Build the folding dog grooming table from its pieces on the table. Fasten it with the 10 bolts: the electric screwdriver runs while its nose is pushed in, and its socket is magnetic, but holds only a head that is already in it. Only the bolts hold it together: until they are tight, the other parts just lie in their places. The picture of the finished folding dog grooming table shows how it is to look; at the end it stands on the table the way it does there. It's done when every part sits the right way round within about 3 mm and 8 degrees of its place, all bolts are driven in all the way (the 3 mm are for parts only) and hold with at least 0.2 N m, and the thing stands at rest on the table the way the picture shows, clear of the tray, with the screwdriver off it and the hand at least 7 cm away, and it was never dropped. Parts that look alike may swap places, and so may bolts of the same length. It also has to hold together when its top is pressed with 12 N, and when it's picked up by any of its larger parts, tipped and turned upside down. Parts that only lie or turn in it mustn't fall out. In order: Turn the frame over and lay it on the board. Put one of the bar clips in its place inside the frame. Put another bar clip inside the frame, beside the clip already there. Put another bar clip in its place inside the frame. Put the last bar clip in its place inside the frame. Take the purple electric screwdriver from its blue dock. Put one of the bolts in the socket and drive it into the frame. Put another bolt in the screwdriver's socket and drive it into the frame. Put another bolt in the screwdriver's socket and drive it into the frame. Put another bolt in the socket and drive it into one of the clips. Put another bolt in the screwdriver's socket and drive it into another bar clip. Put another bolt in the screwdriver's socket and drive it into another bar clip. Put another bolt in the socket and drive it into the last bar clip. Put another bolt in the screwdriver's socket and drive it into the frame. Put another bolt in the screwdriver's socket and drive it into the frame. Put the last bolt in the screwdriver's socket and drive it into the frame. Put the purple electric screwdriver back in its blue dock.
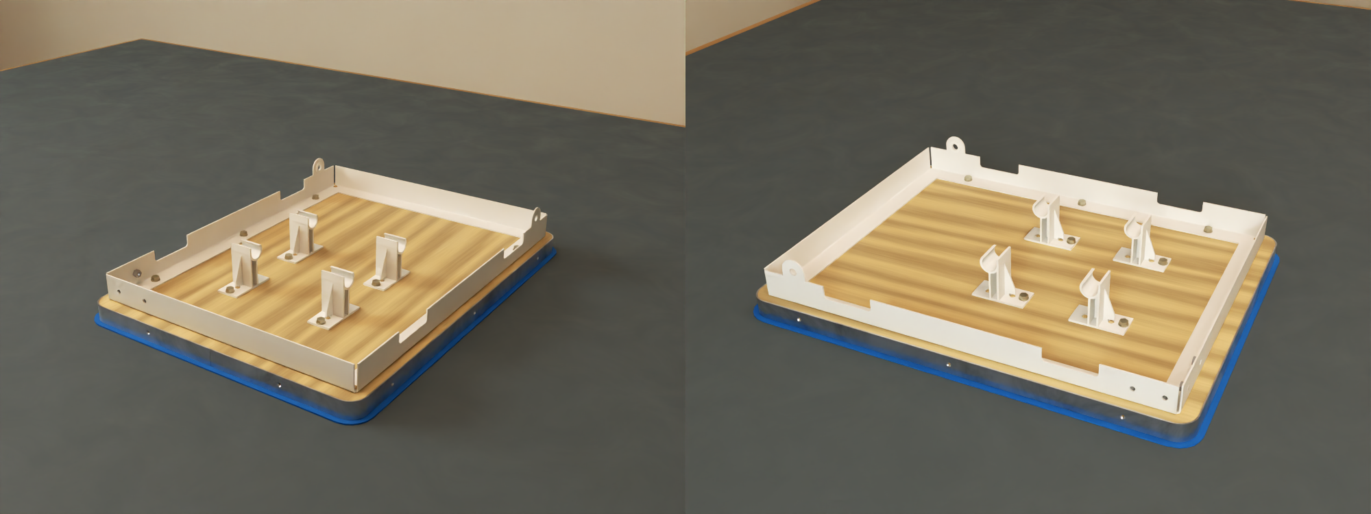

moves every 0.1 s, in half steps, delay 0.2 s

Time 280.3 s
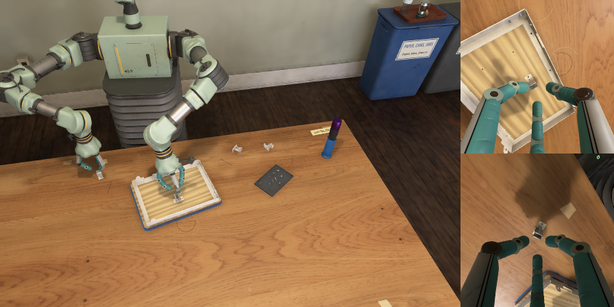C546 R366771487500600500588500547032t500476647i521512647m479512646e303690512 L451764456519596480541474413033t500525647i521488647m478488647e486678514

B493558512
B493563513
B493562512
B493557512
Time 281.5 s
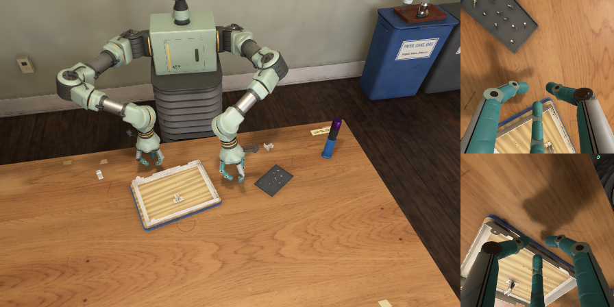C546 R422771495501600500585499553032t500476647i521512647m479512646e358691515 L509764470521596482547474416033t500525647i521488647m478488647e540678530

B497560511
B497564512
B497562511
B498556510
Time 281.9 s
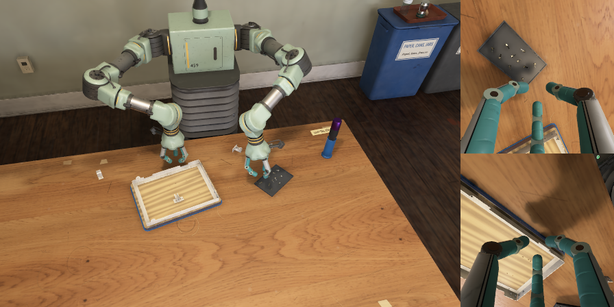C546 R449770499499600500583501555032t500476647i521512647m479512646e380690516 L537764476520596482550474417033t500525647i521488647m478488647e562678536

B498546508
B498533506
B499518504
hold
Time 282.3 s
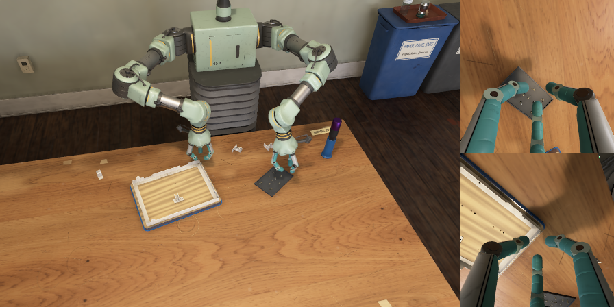C546 R473770503499600500582501558032t500476647i521512647m479512646e405690519 L561764482521596483552474419033t500525647i521488647m478488647e586678543

hold
hold
hold
hold
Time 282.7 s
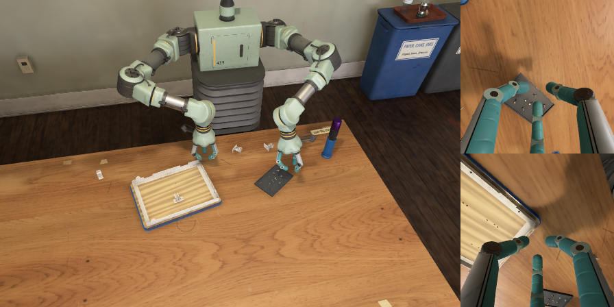C546 R475770503500600500582500558032t500476647i521512647m479512646e410691519 L563764483521596483552474419033t500525647i521488647m478488647e591678545

hold
hold
hold
hold
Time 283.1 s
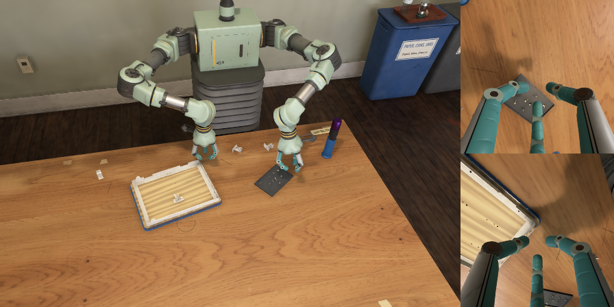C546 R476770503500600500582500558032t500476647i521512647m479512646e410690519 L564764483521596483552474419033t500525647i521488647m478488647e591678545

hold
hold
hold
hold
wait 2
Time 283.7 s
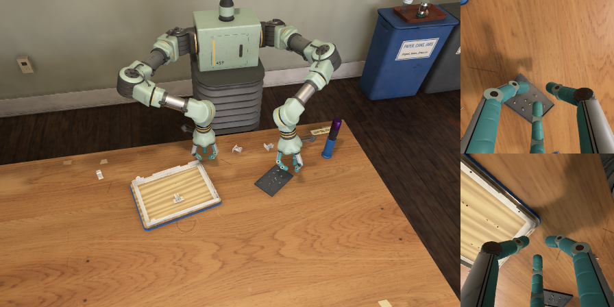C546 R476770503500600500582500558032t500476647i521512647m479512646e410690519 L564764483521596483552474419033t500525647i521488647m478488647e591678545

hold
L500498504
L497498512501498502500
L493498525502494504500
L485496546501488508500
L474498566503482512500
L465498590505476515500
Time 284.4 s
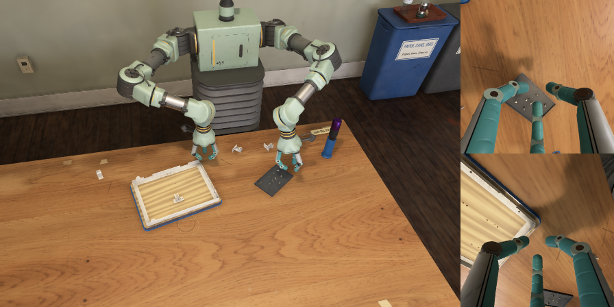C546 R476770503500600500582500558032t500476647i521512647m479512646e410690519 L563764484521596484553475419033t500525647i521488647m478488647e592678545

L462498606507470516500
L459496616508468518500
L458496619510466518500t500499499i498501499m502501499
L456498620510466518500t500499500i499500500m501500500
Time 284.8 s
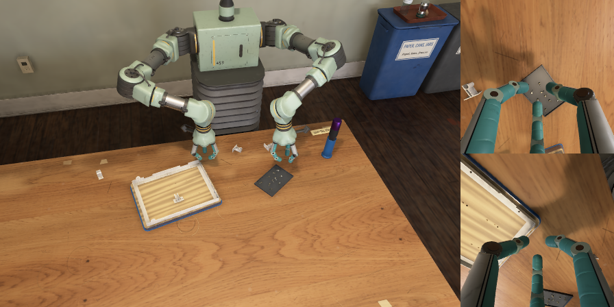C546 R476770503500600500582500558032t500476647i521512647m479512646e410690519 L558764498515598488565481427033t500525647i521488647m478488647e597677548

L456504620512466517500
L458512614511468515500e525524511
L465524600510472513500
L475538568508482509500
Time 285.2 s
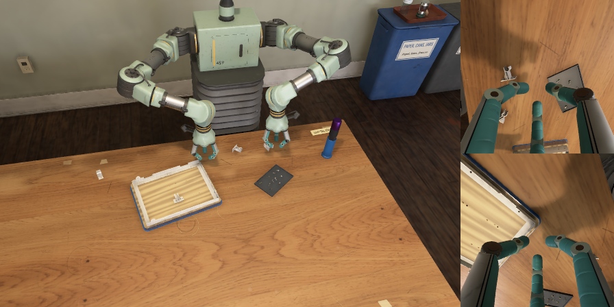C546 R476770503500600500582500558032t500476647i521512647m479512646e410690519 L550764518506600495580492441032t500524646i521488646m479488647e604679552

L485548535
L495544513
L500532504
L501516502
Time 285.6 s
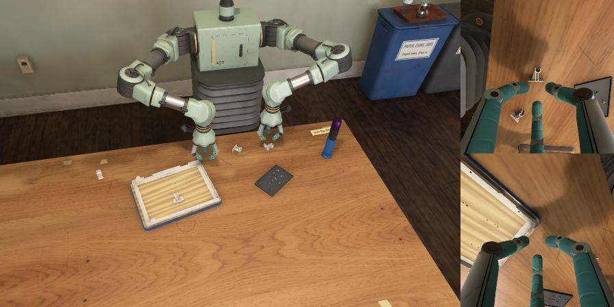C546 R476770503500600500582500558032t500476647i521512647m479512646e410690519 L544770532500600500587500451032t500524646i521488647m479488647e606685553

hold
hold
hold
hold
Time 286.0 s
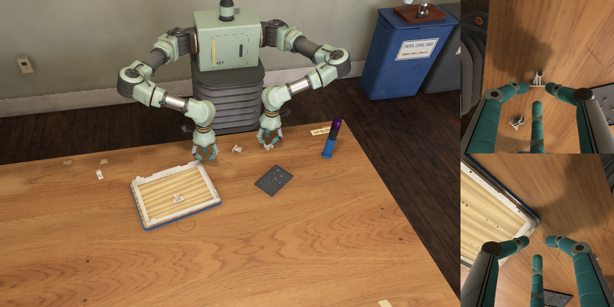C546 R476770503500600500582500558032t500476647i521512647m479512646e410690519 L544775532500600501587500451032t500524646i521488647m479488647e606688552

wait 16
L499500503
L498506501
L498518501
L497534499498498501500
L498546501
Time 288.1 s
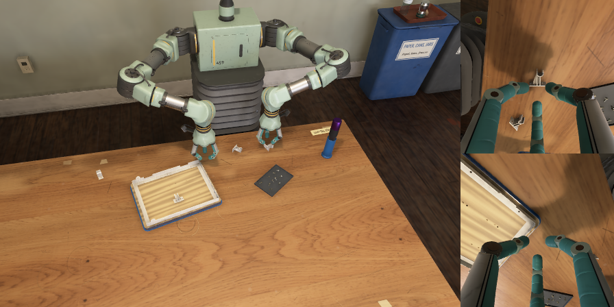C546 R476770503500600500582500558032t500476647i521512647m479512646e410690519 L544775532500600500587500451032t500524646i521488647m479488647e606688552

L500546500
L501538502e490524493
L500526500
L499516503
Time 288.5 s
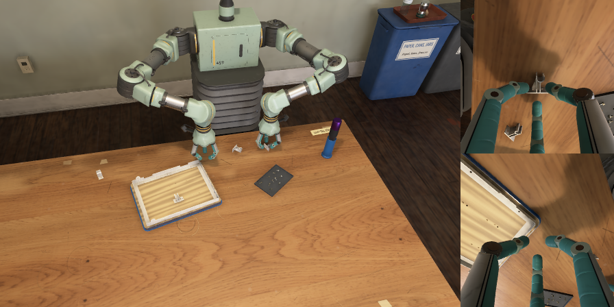C546 R476770503500600500582500558032t500476647i521512647m479512646e410690519 L544783531500600500588500452032t500524646i521488647m479488647e605694551

L498506501
hold
hold
Lt500496500i497502500m503502500
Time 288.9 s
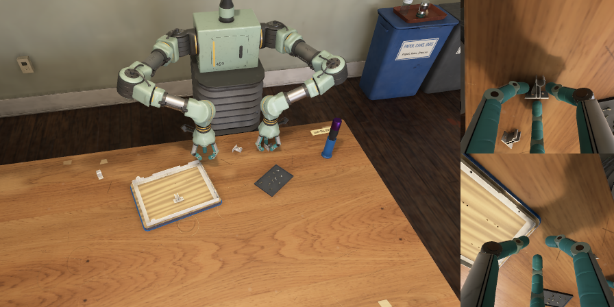C546 R476770503500600500582500558032t500476647i521512647m479512646e410691519 L544786531500600500588500452032t500524646i521488646m479488647e604695550

Lt500497499i496502499m504502499
Lt500494498i491505497m509505497
Lt500494497i490505496m509505496
Lt500495498
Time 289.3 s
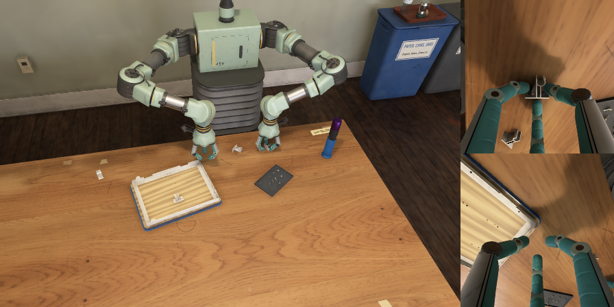C546 R476770503500600500582500558032t500476647i521512647m479512646e410691519 L544786531500600500588500452027t500521646i520489646m482490646e604695550

Li496502499
Lt500498500
Lt500498500
Lt500497500i498503499m501501500
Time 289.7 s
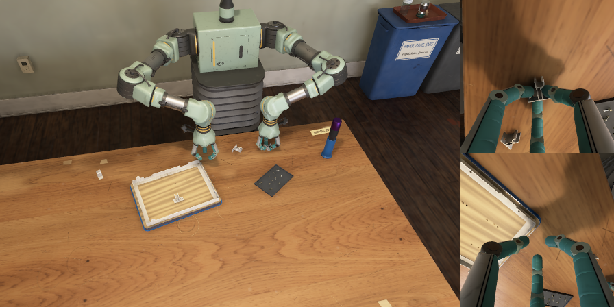C546 R476770503500600500582500558032t500476647i521512647m479512646e410691519 L544786531500600500588500452013t500517644i512492644m489494643e604696550

Lm502501500
Lt500497499
Lt500496499i497504499m502501500
hold
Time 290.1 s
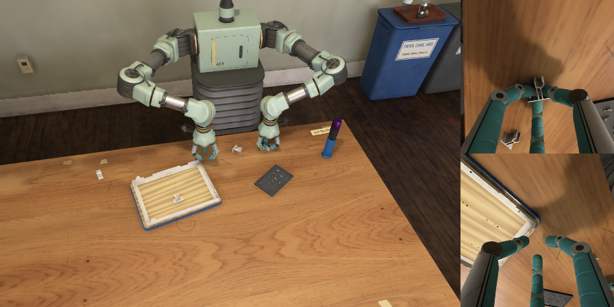C546 R476770503500600500582500558032t500476647i521512647m479512646e410691519 L544786531500600500588500452012t500516645i512492644m490494643e604696550

Li496504498
Lt500495498m503502499
hold
hold
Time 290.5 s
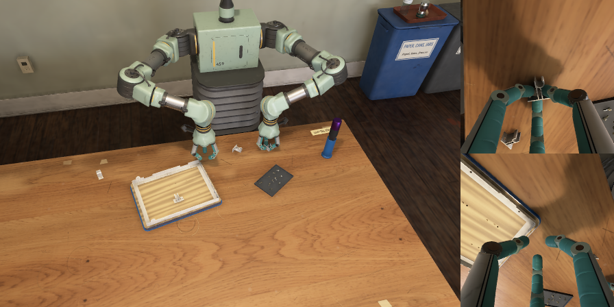C546 R476770503500600500582500558032t500476647i521512647m479512646e410691519 L544786531500600500588500452011t500516645i512493645m490494644e604696550

Li496505498
hold
hold
hold
hold
Lm502501499
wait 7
R501496502 L499496503
R501488502 L499490503
R501476502 L499478503i496505497
R499454503 L498458501
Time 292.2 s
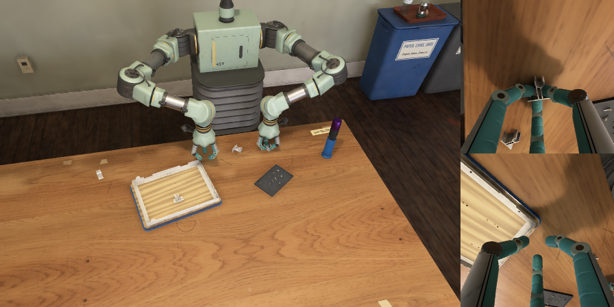C546 R476770503500600500582500558032t500476647i521512647m479512646e410691519 L544786531500600500588500452011t500516645i512493645m491495644e604696550

R499436503 L497440499499504503500
R499414503 L496420495497522508500
R499400503500498500500 L493410490492542517500
R503390501500492500500 L491418484487564525500
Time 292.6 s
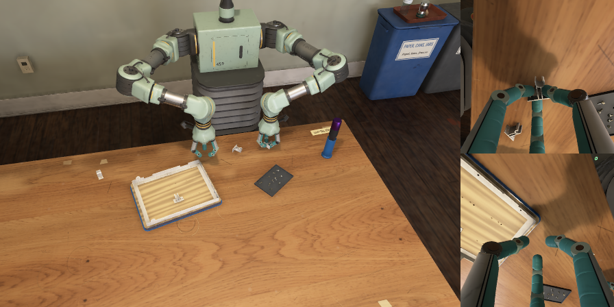C546 R476764503500600500582500558032t500476647i521512647m479512646e410687520 L543781531499600500587500452011t500516645i512493645m491494644e605692551

R510388502500484500500 L487434481481578532500
R519392503500468500500 L486450478473586534500e550496544
R528402503501452502500 L485458476467588534500
R538418501501436502500 L484462474462586532500m501502499
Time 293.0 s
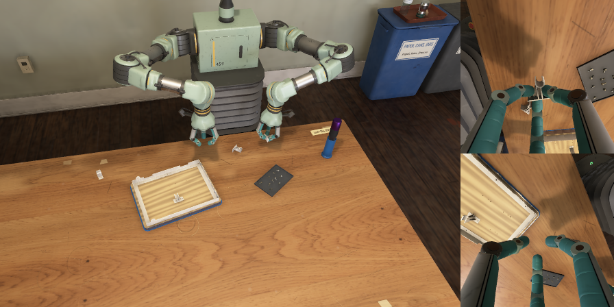C546 R476746503500600500579500561032t500476647i521512647m479512646e409677522 L541767529486599495567506426011t500516645i512493645m491494644e611685557

R546436500500424500500 L482468475458584529500
R549452498500416500500 L484470474453582527500
R550462500500412500500 L482470475447580528500m502501499
R550472500498412501500 L484470474442576528500
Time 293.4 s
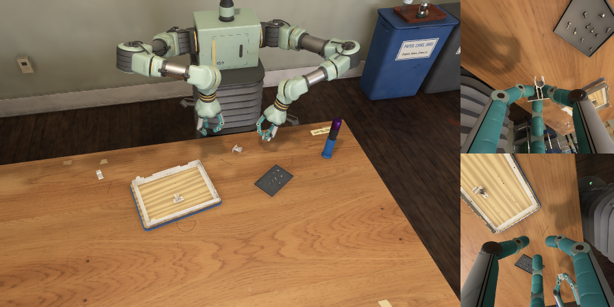C546 R482732503500600500554500584032t500476647i521512647m479512646e415667523 L538760524463592488521496402011t500516645i512493645m490495644e619687564

R548480501500412500500m500499500 L482470475437572526500
R548484499500412500500 L482470475433570523500
R548484499500412500500 L481472476429566522500
R548484501500412500500 L481472476426562520500
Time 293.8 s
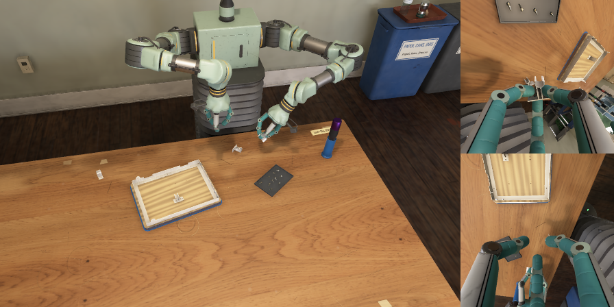C546 R491726503500600500504500600032t500476647i521512647m479512646e423662522 L535755519442580482479464409011t500516645i512493645m491495644e624693570

R548486501499412498500 L481472476421558519500
R546488500500412500500 L481468476418554518500
R548488499500412500500 L482470473414550518500
R548486499500412500500 L480470474411544517500
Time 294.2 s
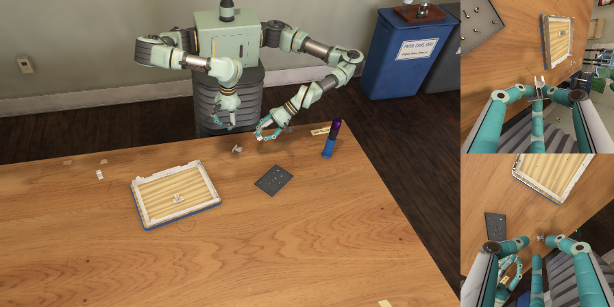C546 R499724502500600500453500588032t500476647i521512647m479511646e432660521 L531750514425562476456428447011t500516645i512493645m491495644e627703574

R548484499499412498500t500501500i499499500m501500500 L480472474410540518500
R548484499499412498500 L479470477409534516500
R546484500500412500500 L479470477406530515500
R544486500498416501500 L478472475403524514500
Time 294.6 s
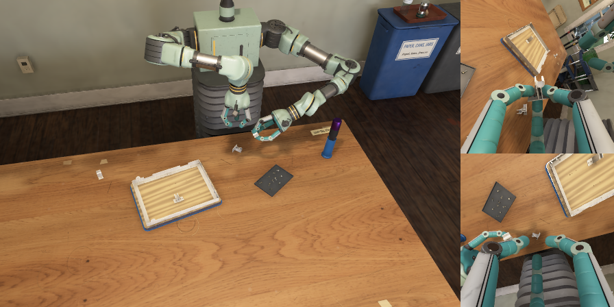C546 R508722502500600500415500553031t500476647i521512647m480511646e441658521 L528744509413541472457410502011t500516645i512493645m491495644e627717577

R540486502498420501500 L478474475406518515500
R536488502499430498500 L481478476414512514500
R529488501500440500500 L483480481426506511500
R520492500500456500500 L488486488447502508500
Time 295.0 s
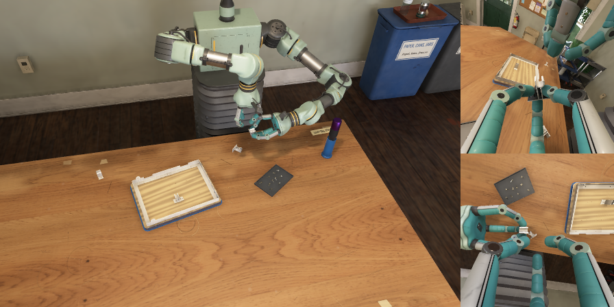C546 R516720502499600499400499504030t500477647i520511647m480511646e449657522 L525739504406517471469424557011t500516645i512493645m491495644e621734578

R513494501500470500500 L492488492465500505500
L497494497482500504500
L496494500
hold
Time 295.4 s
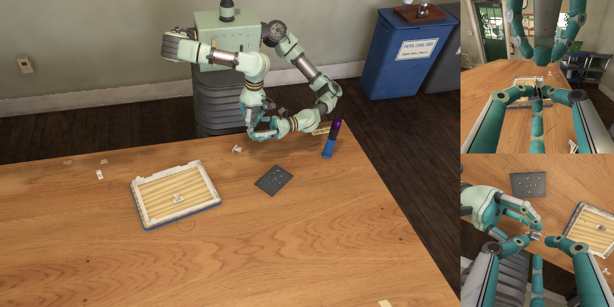C546 R521719501499600500403499474030t500477647i520511647m480511646e454656523 L523737501405501470474447581011t500516645i512493645m491495644e614745579

hold
hold
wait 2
Lm501501500
hold
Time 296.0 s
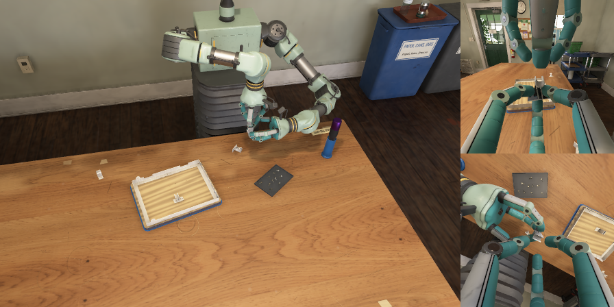C546 R522719502500600500404500472030t500477647i520511647m480511646e454656523 L523736501405499470475450583011t500516645i512493645m491495644e613746579

hold
Lm502501499
hold
hold
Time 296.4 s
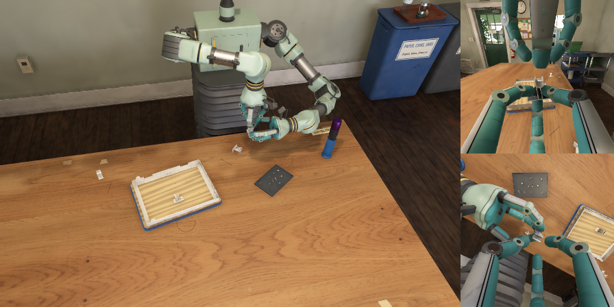C546 R522719502500600500404500472030t500477647i520511647m480511646e454656523 L523736501405499470475450583011t500516645i512493645m490495644e613746579

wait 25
R498502501503500501500
R500508500507500501500
R501520497518502505500
R500532496527504508500
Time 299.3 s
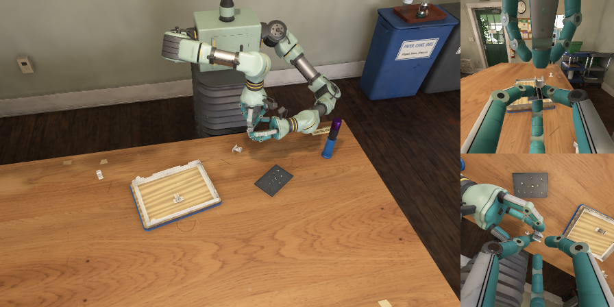C546 R522719502500600500404500472030t500477647i520511647m480511646e454656523 L523736501405499470475450583011t500516645i512493645m490495644e613746579

R501540497527504508500
R498538501519502505500
R498528505510500502500
R496518506
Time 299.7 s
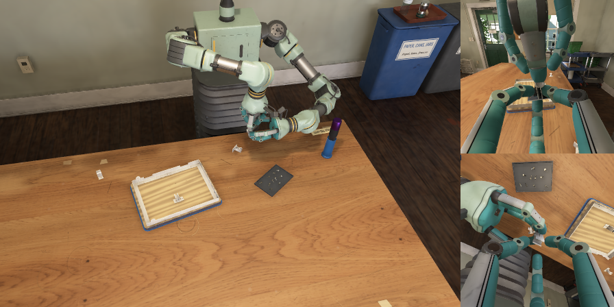C546 R522724501496599513404499474030t500477647i520511647m480511646e459661521 L523736501405499470475450583011t500516645i512493645m490495644e613746579

hold
R497504503
hold
Rt500505500i496498500m504498500
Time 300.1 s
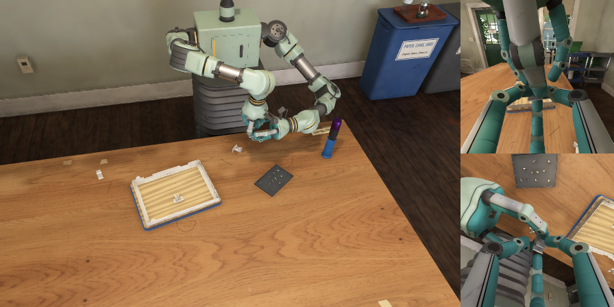C546 R522728502494598517404499473029t500477647i519511646m480511646e461664520 L522736501405499470475450583011t500516645i512493645m490495644e613746579

hold
Rt500505500i496498500m504498500 Li497505498m503500498
Rt500504500i497497500m504498500
Rt500503499i497497499m503498499
